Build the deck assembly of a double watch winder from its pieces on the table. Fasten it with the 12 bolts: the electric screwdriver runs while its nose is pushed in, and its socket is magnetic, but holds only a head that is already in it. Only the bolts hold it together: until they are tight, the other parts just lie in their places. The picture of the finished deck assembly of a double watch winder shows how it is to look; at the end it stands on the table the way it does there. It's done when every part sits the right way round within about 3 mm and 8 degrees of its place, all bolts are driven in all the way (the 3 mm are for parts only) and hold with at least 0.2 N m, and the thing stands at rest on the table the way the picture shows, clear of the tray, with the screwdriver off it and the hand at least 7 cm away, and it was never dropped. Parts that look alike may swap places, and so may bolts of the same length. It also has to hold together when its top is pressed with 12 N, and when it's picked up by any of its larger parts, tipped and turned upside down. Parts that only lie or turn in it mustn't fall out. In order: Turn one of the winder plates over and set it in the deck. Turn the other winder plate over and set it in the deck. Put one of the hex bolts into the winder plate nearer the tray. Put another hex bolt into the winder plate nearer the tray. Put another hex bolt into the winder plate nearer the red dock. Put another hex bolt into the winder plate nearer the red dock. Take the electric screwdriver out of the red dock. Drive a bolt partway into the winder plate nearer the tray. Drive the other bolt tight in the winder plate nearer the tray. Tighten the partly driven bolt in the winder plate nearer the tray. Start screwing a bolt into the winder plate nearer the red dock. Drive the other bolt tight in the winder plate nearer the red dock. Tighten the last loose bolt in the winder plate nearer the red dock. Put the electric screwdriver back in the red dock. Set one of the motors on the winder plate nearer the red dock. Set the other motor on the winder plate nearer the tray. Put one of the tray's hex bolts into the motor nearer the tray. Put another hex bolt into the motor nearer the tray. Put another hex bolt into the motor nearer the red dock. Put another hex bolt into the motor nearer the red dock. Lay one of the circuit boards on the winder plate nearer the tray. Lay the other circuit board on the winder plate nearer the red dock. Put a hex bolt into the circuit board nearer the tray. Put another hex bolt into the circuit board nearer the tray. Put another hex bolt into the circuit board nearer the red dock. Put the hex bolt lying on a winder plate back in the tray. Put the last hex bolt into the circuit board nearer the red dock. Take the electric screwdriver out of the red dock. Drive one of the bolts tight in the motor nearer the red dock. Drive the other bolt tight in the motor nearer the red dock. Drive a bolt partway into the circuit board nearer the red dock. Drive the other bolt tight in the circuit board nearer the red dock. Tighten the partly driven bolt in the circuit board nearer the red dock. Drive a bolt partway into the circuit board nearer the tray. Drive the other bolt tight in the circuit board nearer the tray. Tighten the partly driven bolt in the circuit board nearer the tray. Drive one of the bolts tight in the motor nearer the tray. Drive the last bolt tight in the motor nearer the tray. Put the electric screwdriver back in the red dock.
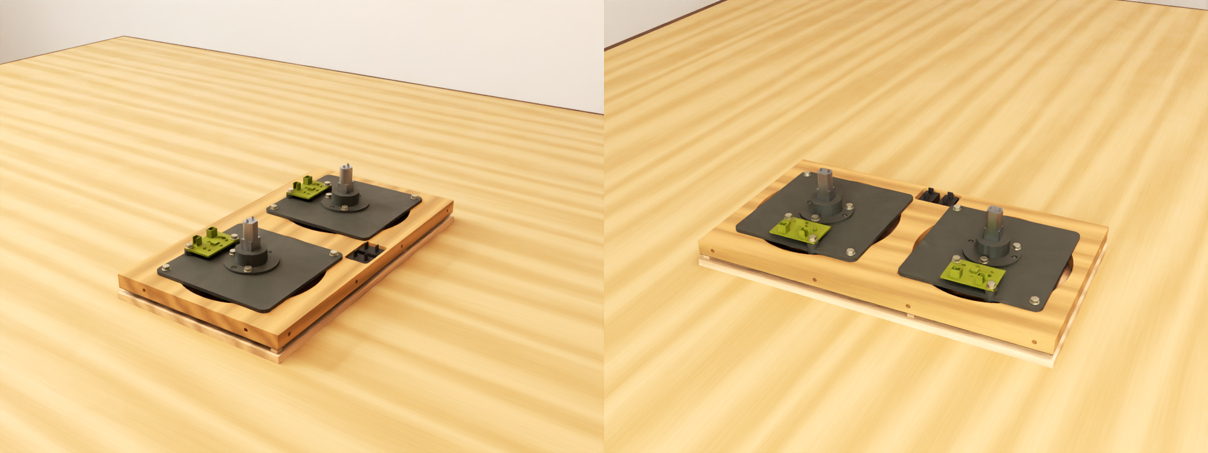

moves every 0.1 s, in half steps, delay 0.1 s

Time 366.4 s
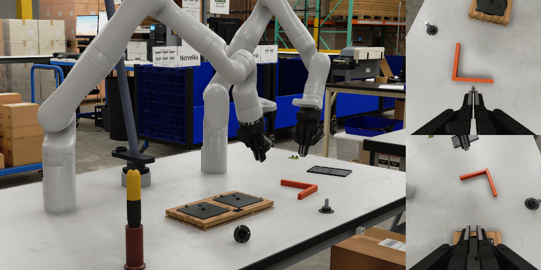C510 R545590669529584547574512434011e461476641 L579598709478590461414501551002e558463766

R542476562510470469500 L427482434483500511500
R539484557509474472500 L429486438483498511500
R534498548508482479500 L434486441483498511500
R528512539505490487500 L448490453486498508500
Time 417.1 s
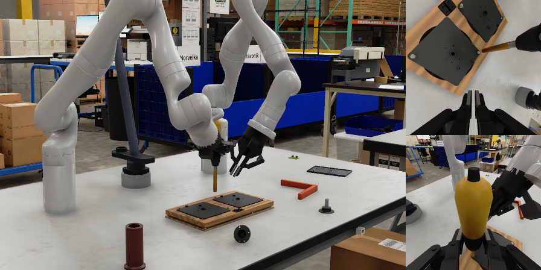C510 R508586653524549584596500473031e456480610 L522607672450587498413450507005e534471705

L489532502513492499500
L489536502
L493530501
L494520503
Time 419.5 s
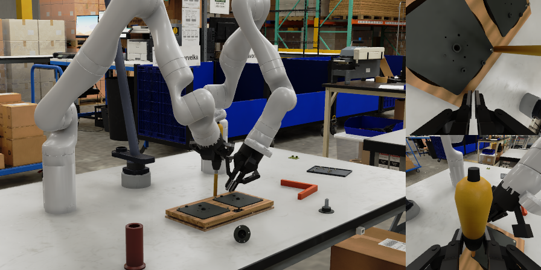C510 R509590655522556580596500473031e457479615 L520619673451587501413451501005e536478696

R500504500
R499506499
R499508499
R499510499 L496508501
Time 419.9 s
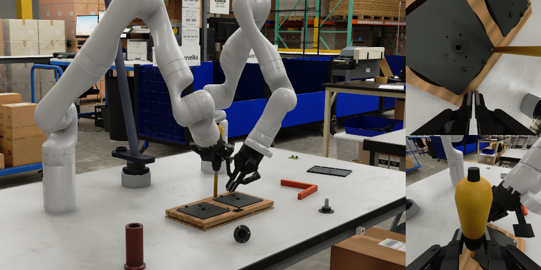C510 R509591655523556580596499473031e457479615 L520619673451587500413451501004e536478696

hold
R499506501
hold
R497506500
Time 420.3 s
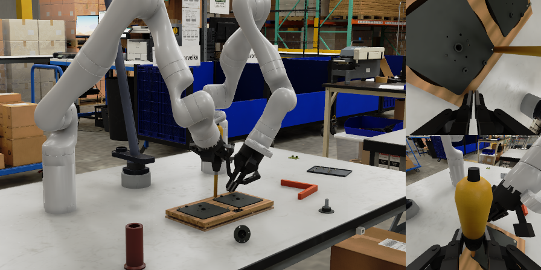C510 R509591655522556579596500473031e457479615 L520619673451587500413451501004e536478696

L496508501
R497504497
R496506493506500500500
R495506488510500499500
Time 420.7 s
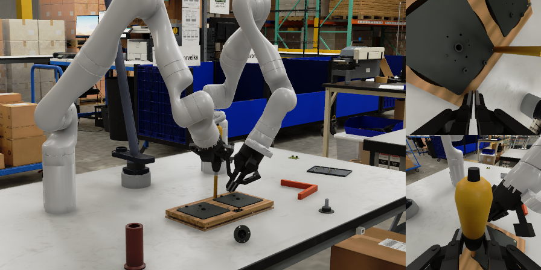C510 R508591655523556580596499473031e457480613 L520619673451587500413451501004e536478696

R493506487511500498500
R495504491509500497500
hold
R499506499
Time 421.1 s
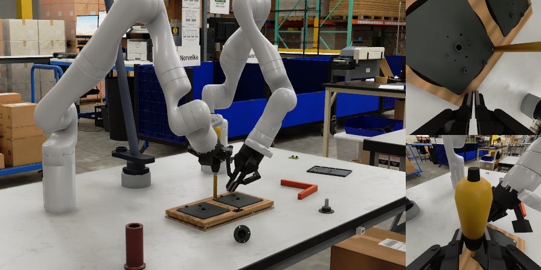C510 R508591653525549583596499472031e458483608 L520619673451587500413451501004e536478696

hold
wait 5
R497508500
R496510498
R496512498
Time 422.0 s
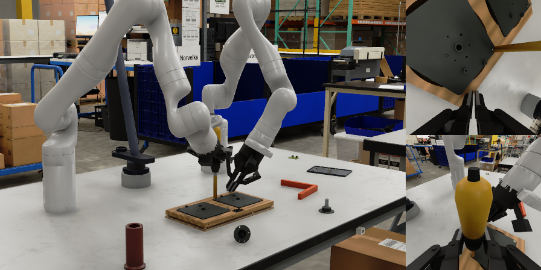C510 R507591653525549584596498473031e458483608 L520619673451587500413451501004e537478696

hold
R497512500
hold
hold
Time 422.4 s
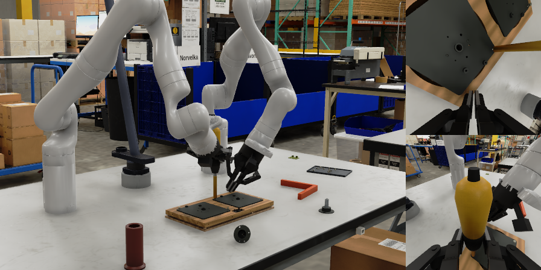C510 R507592653525549584596498473031e459483608 L520619673451587500413451501004e536478696

R496510498
hold
R497512497
hold
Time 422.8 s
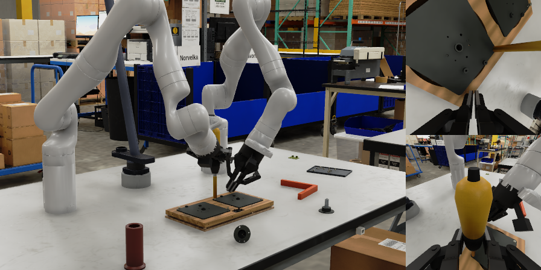C510 R507592653525549584596498473031e459483608 L520619673451587500413451501004e537478696

hold
hold
R499512499
hold
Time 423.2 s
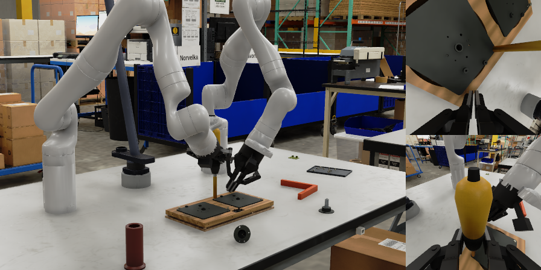C510 R507592653525549584596498473031e459484607 L520619673451587500413451501004e537478696

hold
hold
R499512499
R499514499
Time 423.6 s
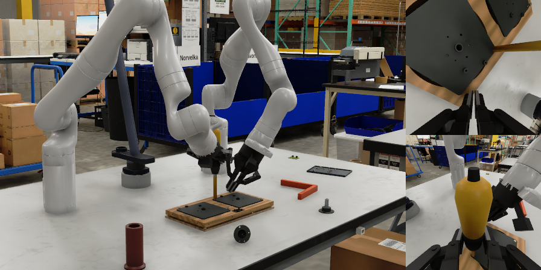C510 R507592653525549584596498473031e459484608 L520619673451587500413451501004e537478696

hold
hold
hold
hold
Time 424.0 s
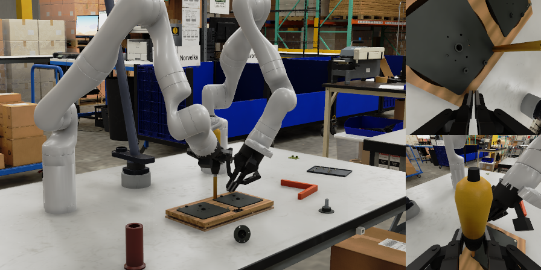C510 R507592653524549584596498473031e459484608 L520619673451587500413451501004e537478696

hold
hold
hold
hold
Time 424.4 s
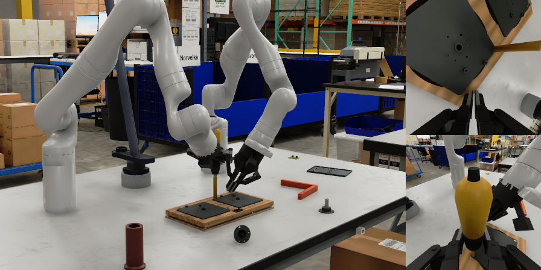C510 R507593653524549584596498473031e459484608 L520619673451587500413451501004e537478696

hold
hold
hold
hold
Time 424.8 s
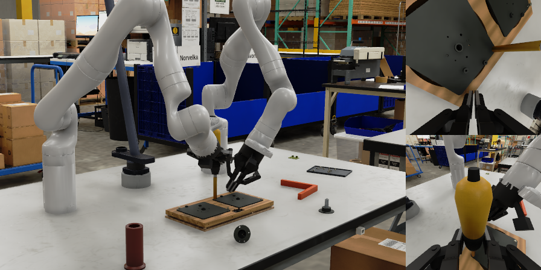C510 R507593653524549584596498473031e459484607 L520619673451587500413451501004e537478696

hold
hold
hold
hold
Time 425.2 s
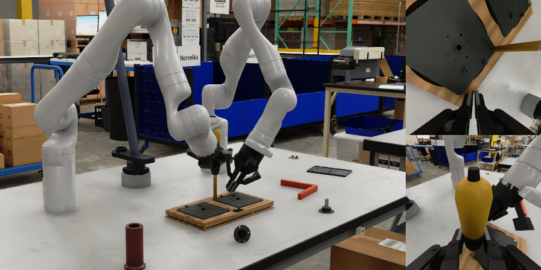C510 R507593653524549584596498473031e459484607 L520619673451587500413451501004e537478696

hold
hold
hold
hold
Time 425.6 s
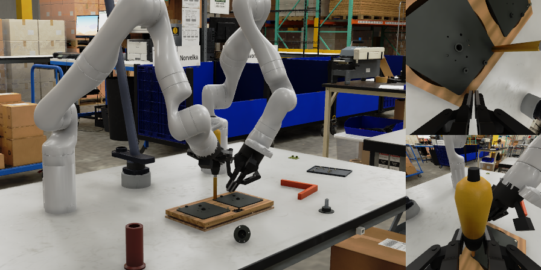C510 R507593653525549584596498473031e459484607 L520619673451587500413451501004e537478696

hold
hold
hold
hold
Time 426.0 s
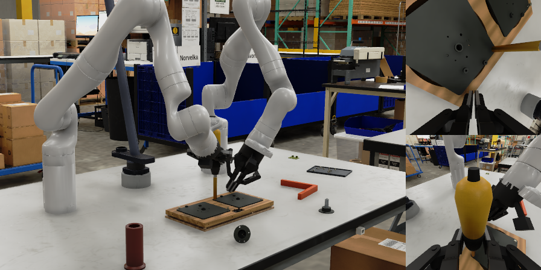C510 R507593653524549584596498473031e459484607 L520619673451587500413451501004e537478696

hold
hold
hold
hold
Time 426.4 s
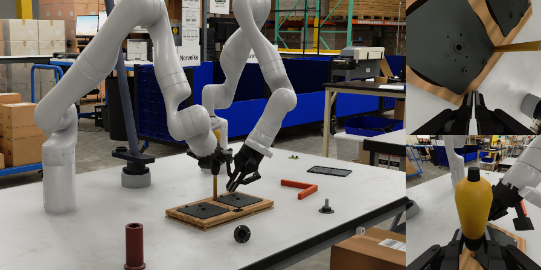C510 R507593653524549584596498473031e459484607 L520619673451587500413451501004e537478696

hold
hold
hold
hold
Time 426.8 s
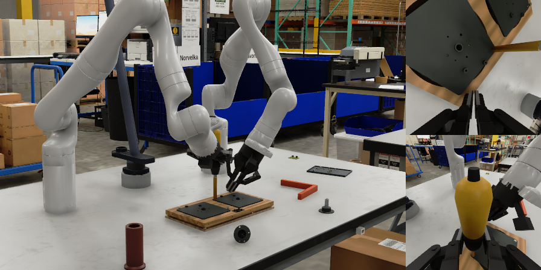C510 R507593653524549584596498473031e459484607 L520619673451587500413451501004e537478696

hold
hold
hold
hold
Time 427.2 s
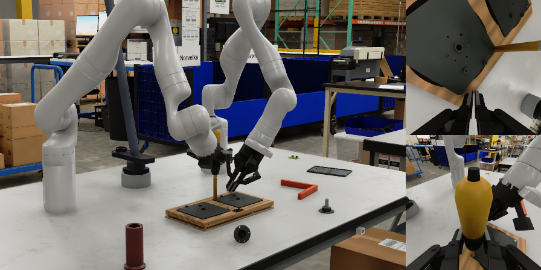C510 R507593653524549584596498473031e459484607 L520619673451587500413451501004e537478696

hold
hold
hold
hold
